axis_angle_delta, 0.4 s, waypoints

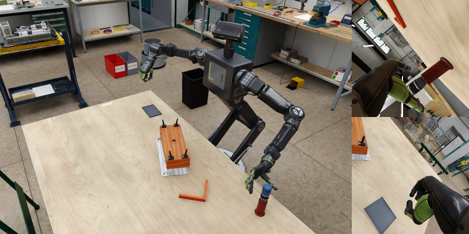R 442 -302 253, 0 0 -100, 94 33 0, 2, tips 18 35 107, 18 59 108, 6 43 74, -10 40 66, -21 39 60. L 381 705 121, 49 87 -10, -86 50 13, 96, tips 15 12 123, 21 -101 126, 4 -107 125, -13 -107 122, -27 -102 103. Base. Camera 1196 1208 1103, -45 -69 -56, -84 54 2

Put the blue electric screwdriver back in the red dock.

done
